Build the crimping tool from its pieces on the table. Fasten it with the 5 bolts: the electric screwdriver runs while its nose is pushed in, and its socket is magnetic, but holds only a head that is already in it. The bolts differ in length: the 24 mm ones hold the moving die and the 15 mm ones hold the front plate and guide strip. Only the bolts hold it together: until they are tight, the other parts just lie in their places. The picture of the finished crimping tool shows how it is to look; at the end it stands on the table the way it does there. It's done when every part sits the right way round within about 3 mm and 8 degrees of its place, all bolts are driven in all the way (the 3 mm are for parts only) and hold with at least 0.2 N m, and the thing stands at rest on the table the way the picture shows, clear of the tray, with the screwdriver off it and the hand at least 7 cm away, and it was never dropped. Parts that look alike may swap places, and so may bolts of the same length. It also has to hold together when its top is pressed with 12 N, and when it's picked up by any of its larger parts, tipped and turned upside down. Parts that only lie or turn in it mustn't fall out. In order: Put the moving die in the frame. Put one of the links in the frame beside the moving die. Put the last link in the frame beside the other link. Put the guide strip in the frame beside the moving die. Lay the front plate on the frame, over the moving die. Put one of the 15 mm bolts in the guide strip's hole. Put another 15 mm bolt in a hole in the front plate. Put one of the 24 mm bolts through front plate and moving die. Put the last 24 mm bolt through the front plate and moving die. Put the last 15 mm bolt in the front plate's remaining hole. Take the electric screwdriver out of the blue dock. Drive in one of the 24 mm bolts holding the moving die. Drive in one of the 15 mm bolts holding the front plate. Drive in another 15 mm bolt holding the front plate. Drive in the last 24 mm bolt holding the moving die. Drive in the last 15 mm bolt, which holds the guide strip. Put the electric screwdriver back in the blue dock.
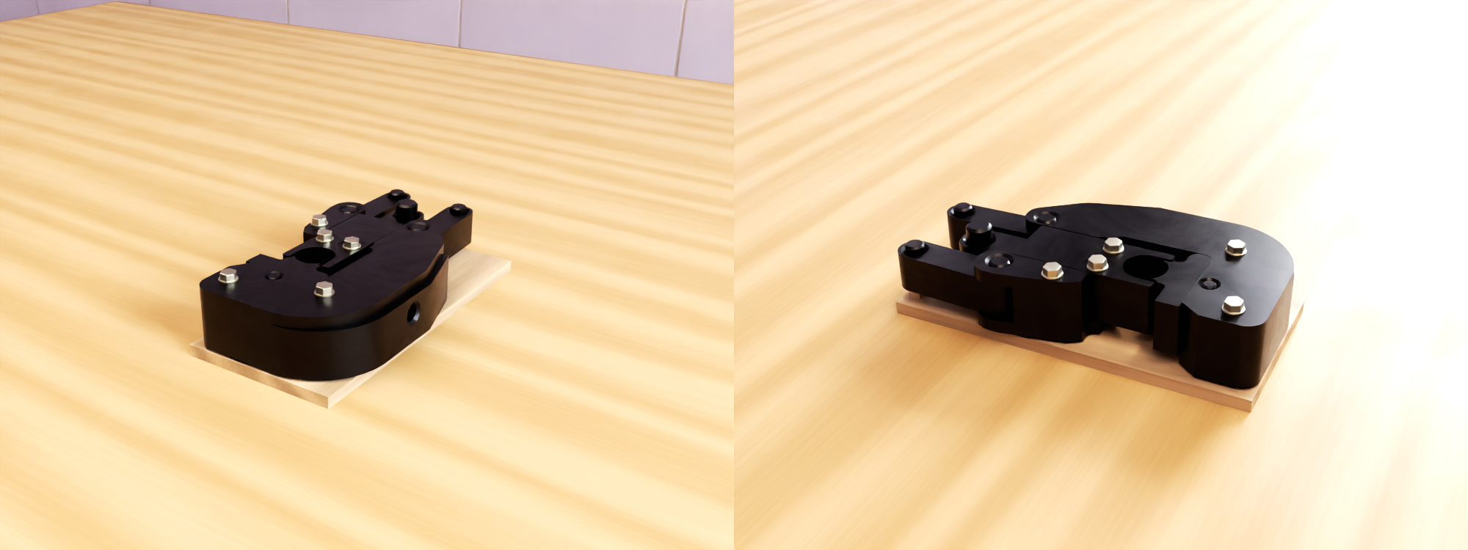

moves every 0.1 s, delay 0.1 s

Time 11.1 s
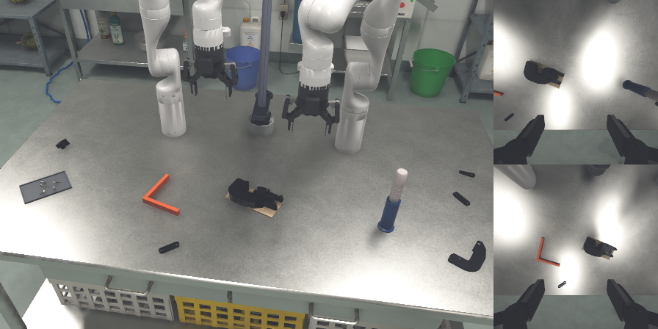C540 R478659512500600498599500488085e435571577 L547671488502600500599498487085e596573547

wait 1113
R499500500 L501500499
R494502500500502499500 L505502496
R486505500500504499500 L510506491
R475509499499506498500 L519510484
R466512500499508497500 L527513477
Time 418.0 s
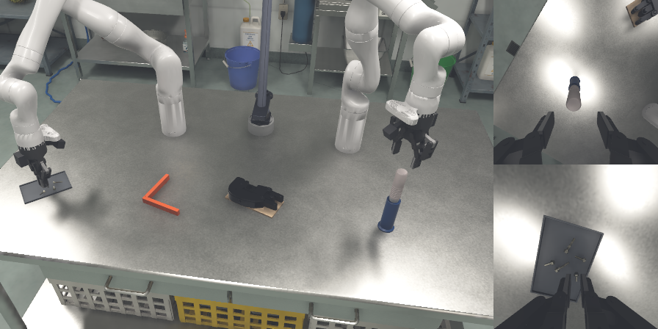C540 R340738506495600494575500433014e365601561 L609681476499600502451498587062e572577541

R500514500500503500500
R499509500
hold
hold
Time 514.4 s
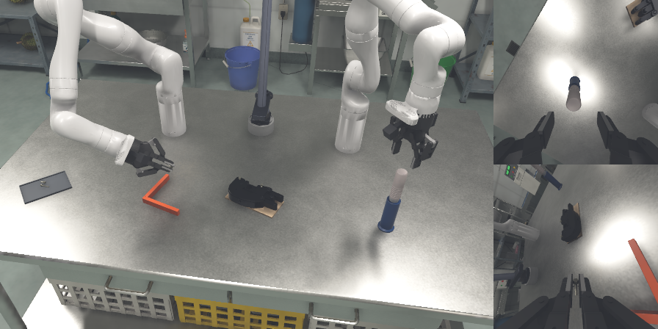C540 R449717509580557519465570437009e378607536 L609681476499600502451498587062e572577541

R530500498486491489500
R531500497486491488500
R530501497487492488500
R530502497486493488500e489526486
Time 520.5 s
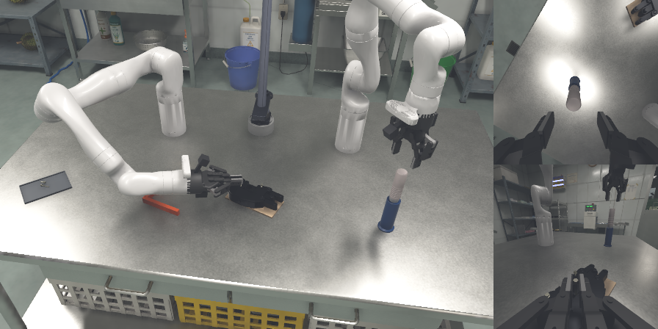C540 R499727504597513521521500402009e367667514 L609681476499600502450498587062e572577541

R511500502
R516501503501500500500
R518502503
R518502504501501500500
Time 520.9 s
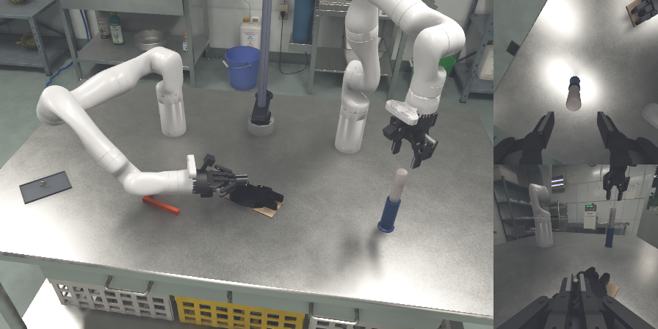C540 R505727506597513522522500402009e370669511 L609681476499600502451498587062e572577541

R515502503501501501500
R512503503
R508502501
R504502501
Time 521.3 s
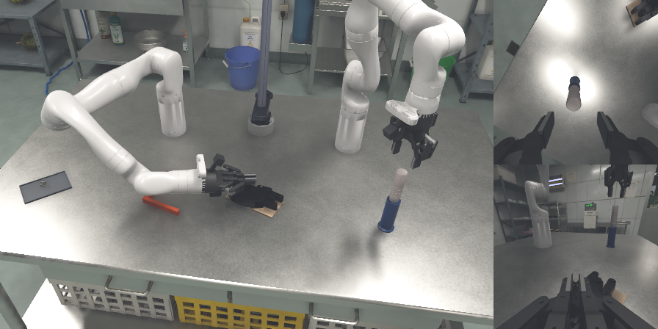C540 R510728507597513521521501402009e372671509 L609681476499600502450498587062e572577541

hold
hold
hold
hold
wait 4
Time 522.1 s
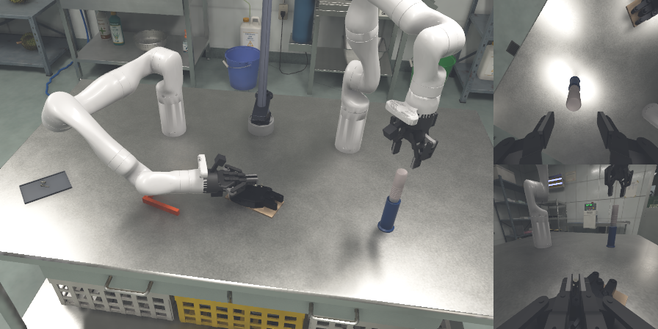C540 R510728507597513521521501402009e372671509 L609681476499600502450498587062e572577541

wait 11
R500501500
R500503499
R499505499
R500505500
R500504500
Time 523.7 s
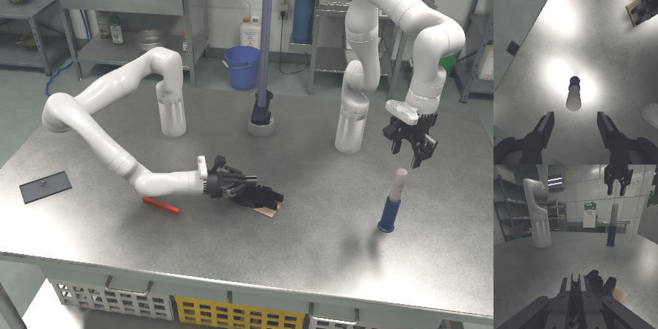C540 R510730507597513521521501402009e372672509 L609681476499600502450498587062e572577541

R500503500
R500503500
R500502501
hold
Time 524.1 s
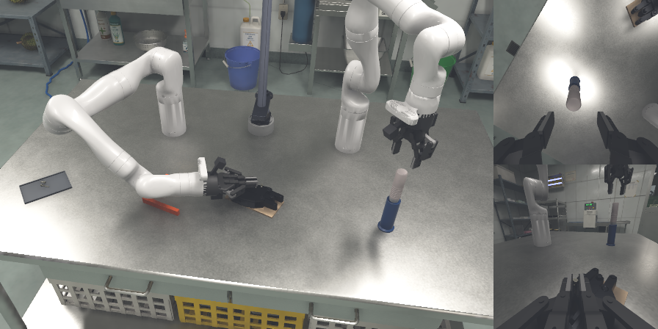C540 R510731507597513521521501402009e372673509 L609681476499600502451498587062e572577541

hold
R501500500
R500500500
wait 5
R500501500
hold
hold
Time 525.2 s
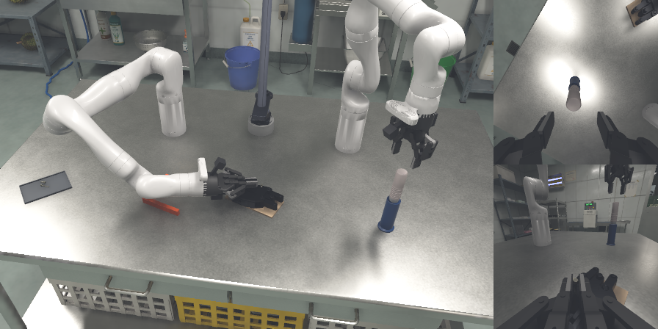C540 R510731507597513521521501402009e372674509 L609681476499600502451498587062e572577541

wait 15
R500502500
R500504500
R501505500
R501504500
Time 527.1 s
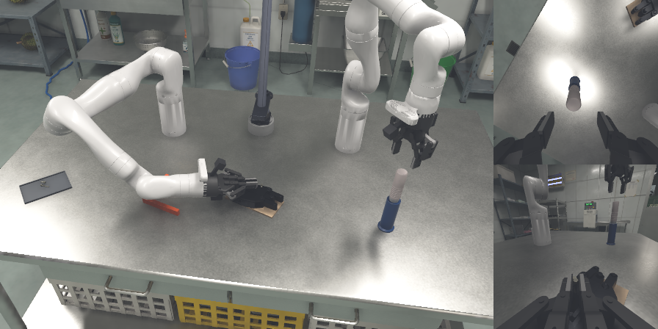C540 R510733507597513521521501402009e373675509 L609681476499600502450498587062e572577541

R501504500500500500505e503501498
hold
R500502500500500500500
hold
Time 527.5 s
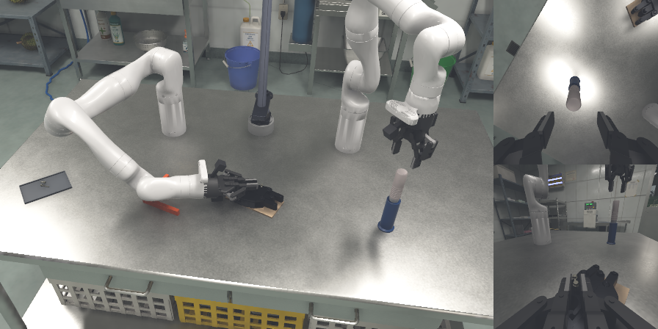C540 R510733507597513521521501402014e373675509 L609681476499600502451498587062e572577541

hold
R499500500
R499498500
R496493499
